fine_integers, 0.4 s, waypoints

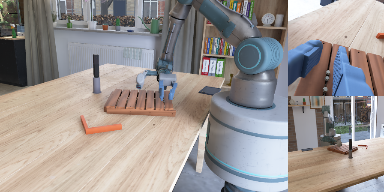R 382 -28 67, -31 87 -38, 94 34 0, 22. Base. Camera 66 942 405, 37 -87 -32, -92 -40 3
38207,-2750,6744,-11775,-16731,-7918,2201,0,0,0

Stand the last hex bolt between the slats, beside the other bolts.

37324,-5330,8685,-13760,-16427,-7899,901,0,2,0
